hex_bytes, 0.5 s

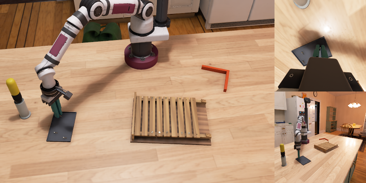R -328 967 763, 0 100 0, 52 0 86, 6. Camera 995, 0 74 68, 100 0 0

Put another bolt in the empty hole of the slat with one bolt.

7F683F830808804A75EB5
